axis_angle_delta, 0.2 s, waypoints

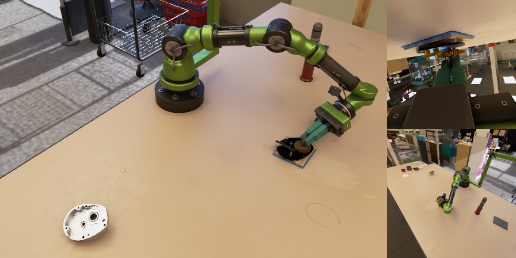R 457 41 51, -32 -85 -42, 93 -36 1, 7. Camera 749 -820 841, -48 57 -66, 77 64 0

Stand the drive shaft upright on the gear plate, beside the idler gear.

position: 0.0 0.1 0.0; gripper: 0.0
